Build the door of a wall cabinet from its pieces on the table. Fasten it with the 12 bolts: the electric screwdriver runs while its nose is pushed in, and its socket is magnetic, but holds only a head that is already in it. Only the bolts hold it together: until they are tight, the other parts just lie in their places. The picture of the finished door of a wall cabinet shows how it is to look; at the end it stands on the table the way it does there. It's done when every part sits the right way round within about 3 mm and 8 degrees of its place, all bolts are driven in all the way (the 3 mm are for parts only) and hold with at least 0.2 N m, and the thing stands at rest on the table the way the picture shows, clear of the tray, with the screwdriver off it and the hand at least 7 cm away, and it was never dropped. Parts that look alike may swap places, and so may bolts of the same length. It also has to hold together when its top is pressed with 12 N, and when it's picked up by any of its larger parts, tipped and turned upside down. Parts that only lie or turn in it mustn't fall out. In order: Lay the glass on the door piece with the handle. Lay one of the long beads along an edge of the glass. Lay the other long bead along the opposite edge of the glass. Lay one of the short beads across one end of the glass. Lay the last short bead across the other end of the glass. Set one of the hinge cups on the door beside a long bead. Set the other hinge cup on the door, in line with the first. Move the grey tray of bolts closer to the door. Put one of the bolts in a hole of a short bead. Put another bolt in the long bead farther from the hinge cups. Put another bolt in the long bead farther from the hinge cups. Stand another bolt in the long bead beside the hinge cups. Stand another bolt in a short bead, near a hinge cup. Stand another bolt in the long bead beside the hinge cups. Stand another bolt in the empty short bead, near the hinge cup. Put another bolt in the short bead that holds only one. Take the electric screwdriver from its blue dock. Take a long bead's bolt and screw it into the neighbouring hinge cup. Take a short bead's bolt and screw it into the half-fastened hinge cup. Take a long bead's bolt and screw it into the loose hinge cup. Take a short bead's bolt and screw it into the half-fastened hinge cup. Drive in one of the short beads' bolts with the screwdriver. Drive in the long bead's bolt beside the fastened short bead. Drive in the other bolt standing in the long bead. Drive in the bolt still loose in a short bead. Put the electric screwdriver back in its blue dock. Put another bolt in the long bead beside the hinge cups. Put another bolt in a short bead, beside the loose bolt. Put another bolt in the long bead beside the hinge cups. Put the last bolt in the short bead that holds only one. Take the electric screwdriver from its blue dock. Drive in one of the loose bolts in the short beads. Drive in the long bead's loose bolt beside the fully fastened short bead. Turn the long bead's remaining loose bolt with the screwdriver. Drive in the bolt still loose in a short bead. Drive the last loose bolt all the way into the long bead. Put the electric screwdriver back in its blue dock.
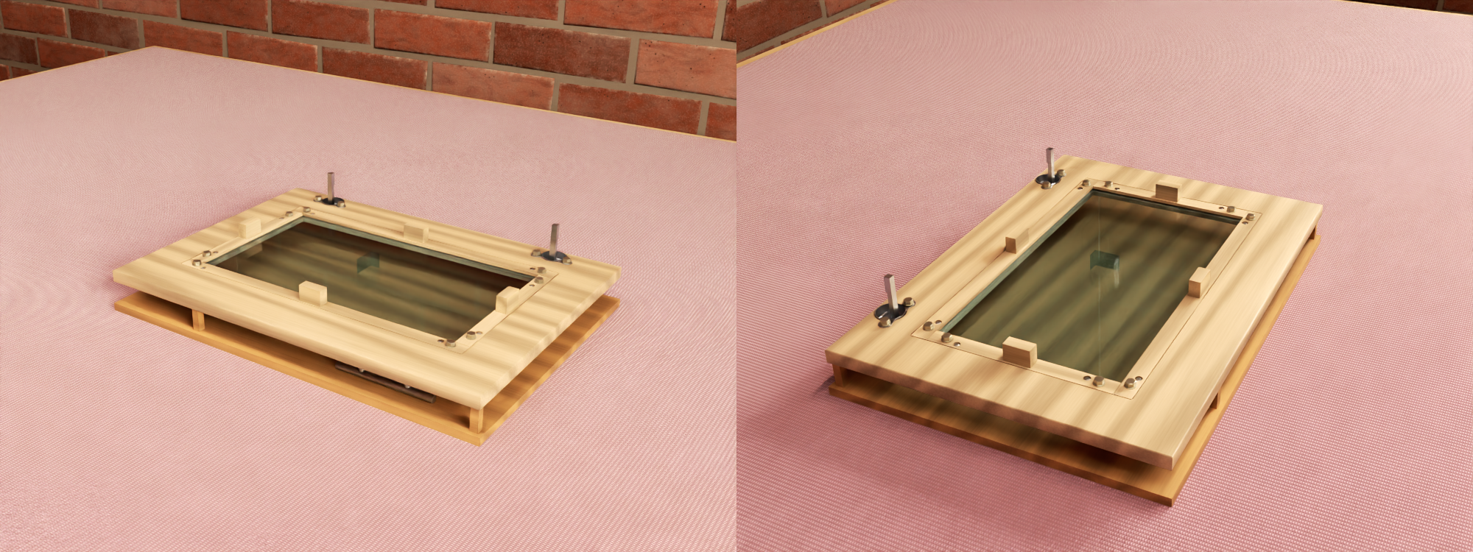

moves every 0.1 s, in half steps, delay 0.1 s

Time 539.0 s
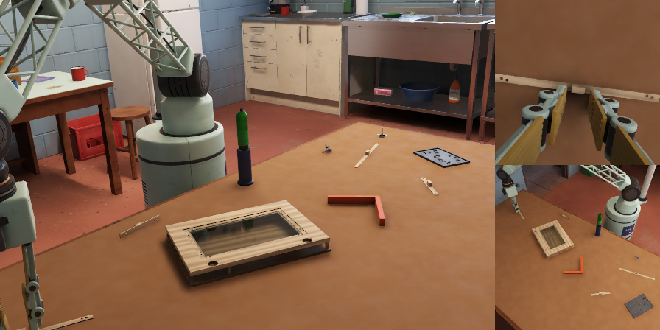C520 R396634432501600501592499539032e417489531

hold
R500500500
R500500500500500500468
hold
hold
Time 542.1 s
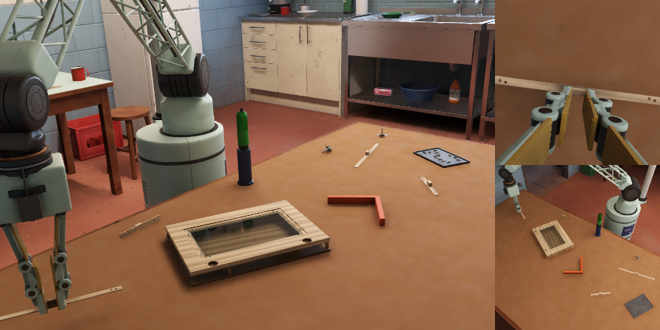C520 R414623441500600499592500539017e429472541

R590478544
R586478546
R584480546
R584484544
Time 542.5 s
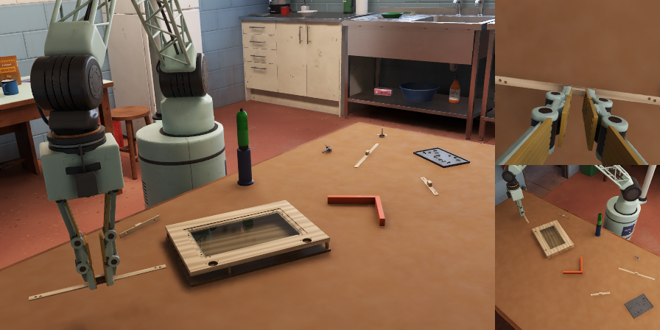C520 R431619449500600500592500538017e438465546

R583488542
R584490544504502499500
R586490544501502498500
R588492543
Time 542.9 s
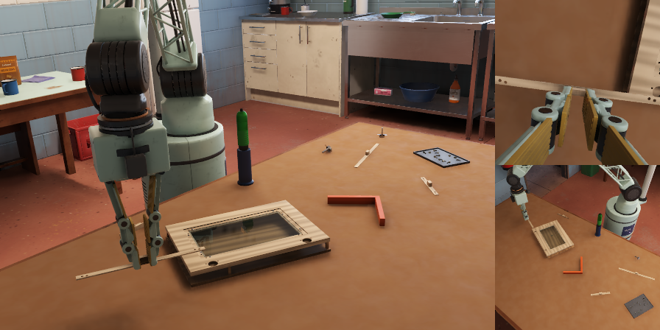C520 R452616460500600500593500537017e451457554

R588496543
R589498541
R589498541
R588500543503502497500
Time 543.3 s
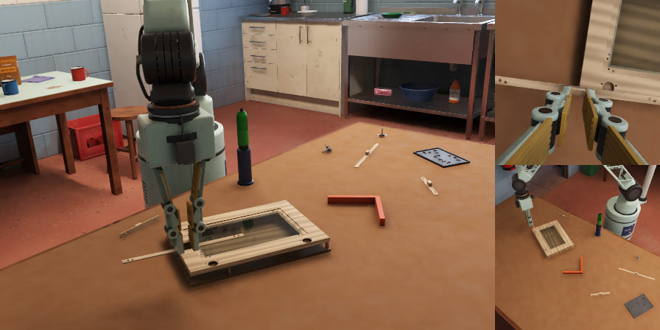C520 R471615469500600500593500537017e461452559

R586502546
R586506544
R585510540
R577514536
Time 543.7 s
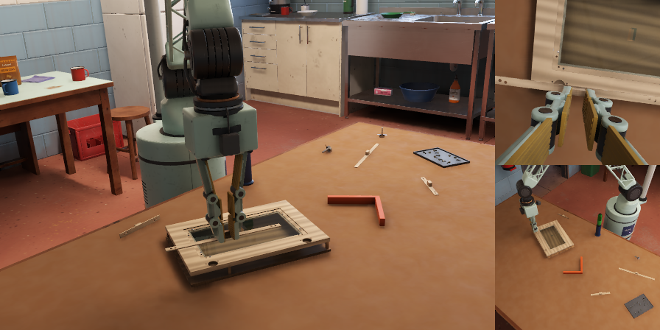C520 R489616478500600500593500536017e471450564

R561514530
R537512520501500498500
R517508510
hold
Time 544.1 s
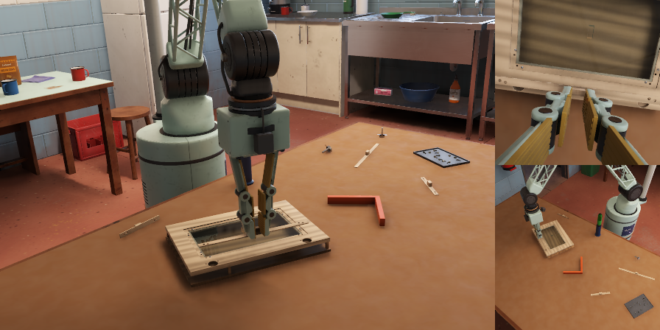C520 R501618484500600500593500536017e477450565

hold
hold
hold
hold
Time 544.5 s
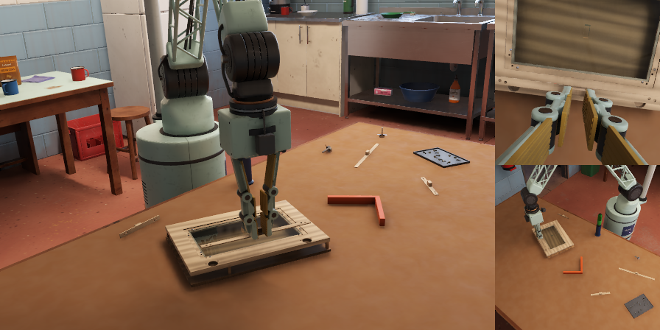C520 R501619484501600501593499536017e476451564

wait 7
R499502502499500502500
R496506509497500505500
R496508514496500507500
R493510519497500511500
R495514518497500511500
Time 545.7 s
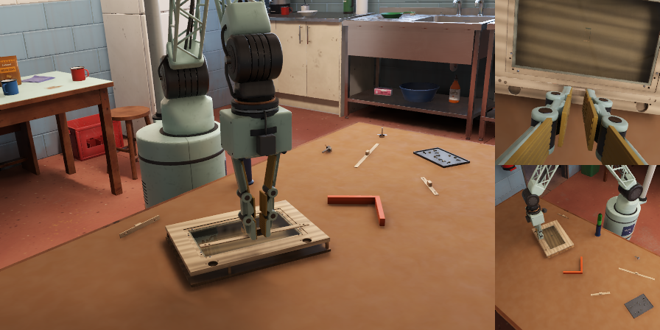C520 R500620486498600499593502536017e478450566

R495518512
R498518507499500504500
R499516502
R500512500
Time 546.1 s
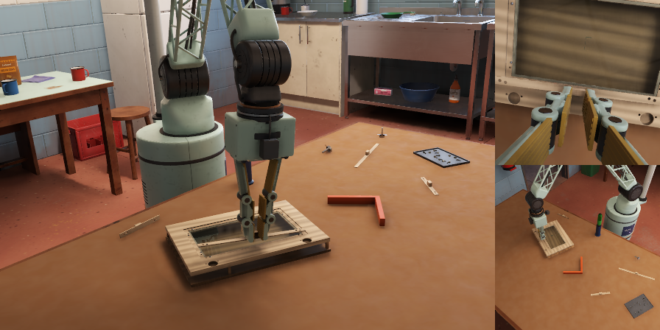C520 R499624488492600498593508536017e481451565

R499510498
R502506499
R502502501
R503500503
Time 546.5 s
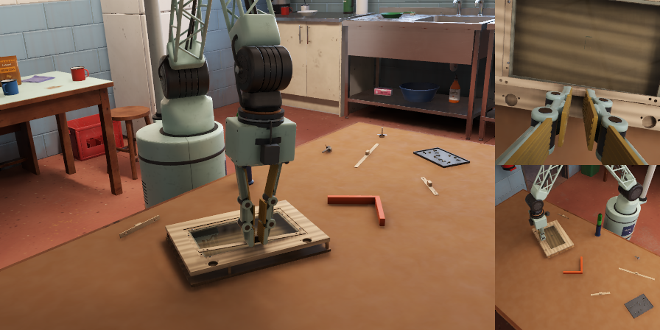C520 R499625488493600498593508536017e481452564

R505500503498502501500
R504500501500504500500
R504500499500504500500
hold
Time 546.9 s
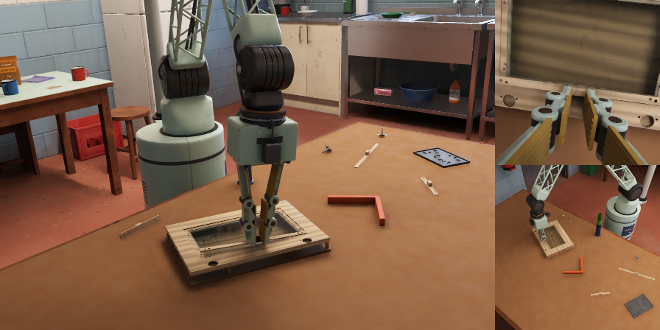C520 R500625489492600498594508534017e481452565

R499504498501504496500
R498506499502504493500
R498508499504502491500
R498508501502500491500
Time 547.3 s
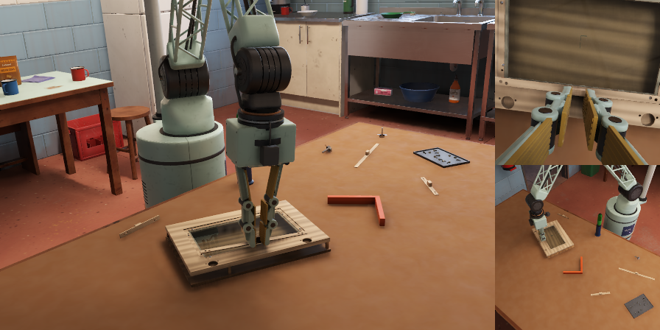C520 R500626488495600499594505533017e479452563

R498508501502500491500
R500506500502498491500
hold
R501504498502498499500
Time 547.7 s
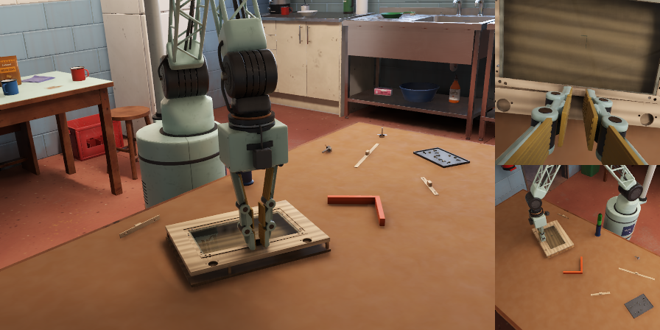C520 R500627488502600501594498534017e476453562

R503504497500498500500
R503502497498496501500
R504502499
R501502498
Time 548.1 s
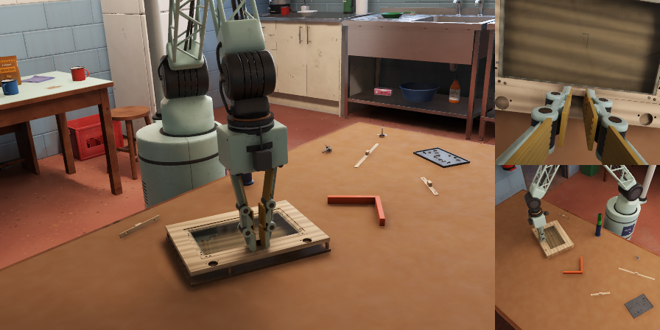C520 R500627488501600501593498536017e477453562

R499502498
R500504500
R498504501498500501500
hold
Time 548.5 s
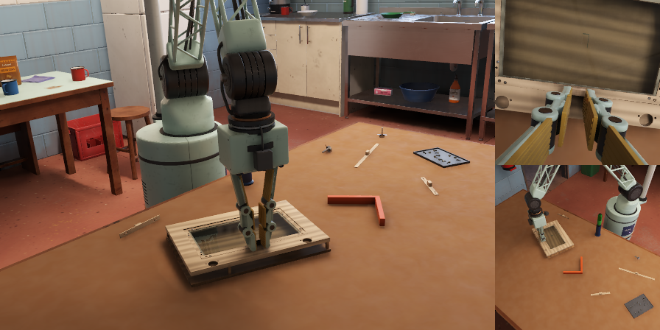C520 R500628488501600501593499536017e477453562

hold
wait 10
R498500501
R498500501501500502515
R498498501501500502513
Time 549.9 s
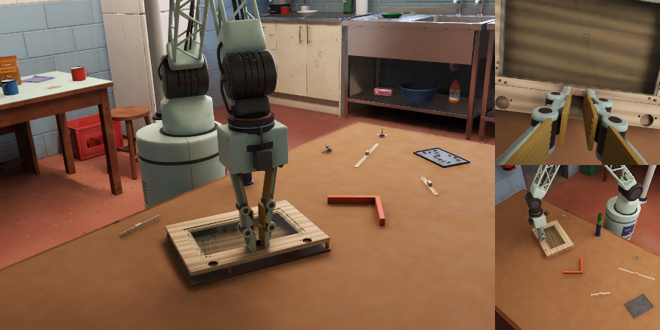C520 R500628488501600501593499536017e477453562

hold
hold
hold
R501498498
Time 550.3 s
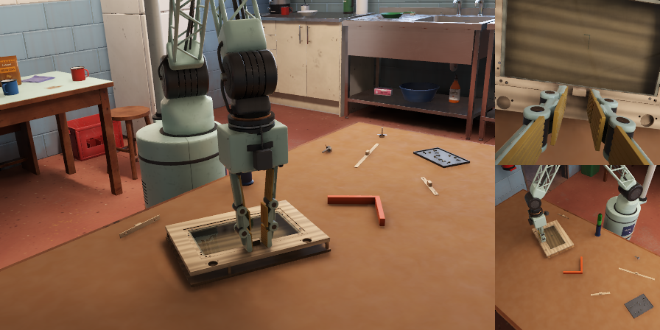C520 R499627488500600501593499536030e477453562

R501492498
R501482496
R502472493
R502474493
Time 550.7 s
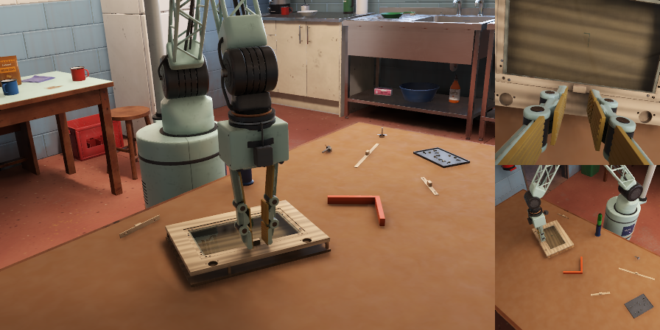C520 R500624487500600501593499536030e477452564

R503482495
R503492497
hold
hold
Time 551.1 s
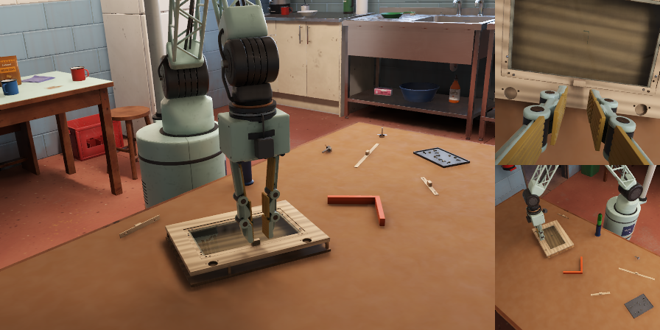C520 R500621486500600501593499536030e477451564

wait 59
R500498500
R500490500
R501482504500500500505
R508474514500498500500
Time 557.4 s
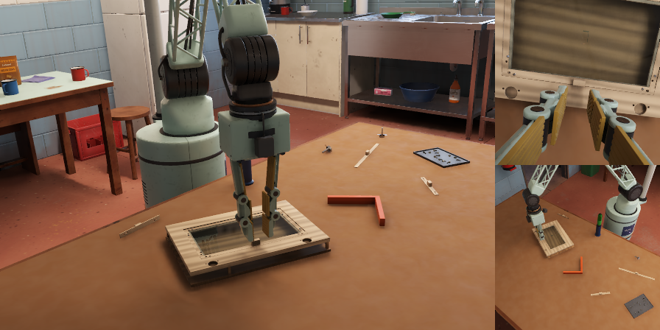C520 R500620486500600501593499536030e477450565

R522472531500496500500
R537478554500492500500
R548490571500490500497
R554498578500490500500
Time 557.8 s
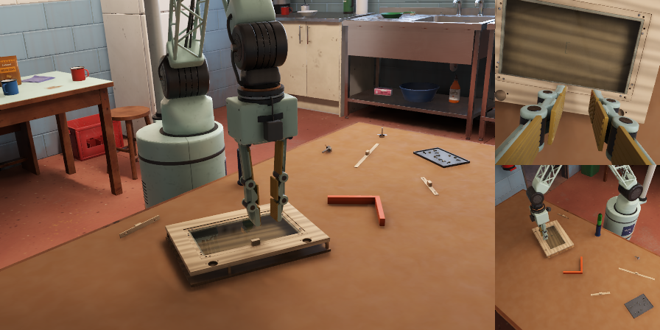C520 R508615497500600500591500541032e480444574

R555502580502490499500
R555504580502490499500
R553504582504488499500
R551500581504488499500
